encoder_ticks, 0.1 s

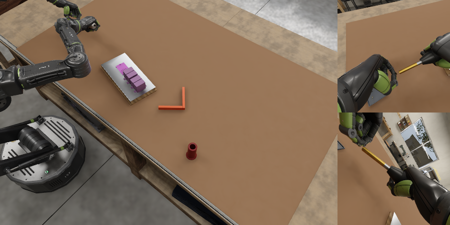R joints 88 34 -92 103 27 -72 63, 614 -117 883, 42 -22 -88, 90 25 36, 0, tips 36 63 103, 20 35 72, 5 35 72, -9 30 68, -20 29 66. L joints 89 29 -84 78 87 -60 59, 589 34 883, -25 -48 -84, -97 7 25, 0, tips 18 -40 106, 19 -51 108, 7 -45 62, -10 -43 56, -22 -42 50. Torso joints 293. Base. Camera -36 -1171 1863, 42 35 -84, 64 -77 0
3047,2434,997,3218,2354,1234,2760,0,36,63,103,20,35,72,5,35,72,-9,30,68,-20,29,66,3056,2376,1089,2938,3035,1362,2718,0,18,-40,106,19,-51,108,7,-45,62,-10,-43,56,-22,-42,50,293,0,0,2048

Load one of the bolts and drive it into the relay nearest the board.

3046,2430,999,3216,2354,1233,2762,0,34,74,97,21,43,54,6,41,50,-10,39,46,-21,39,47,3056,2376,1089,2938,3035,1362,2718,0,20,-56,95,22,-38,99,7,-45,62,-11,-44,56,-21,-42,51,293,0,0,2048
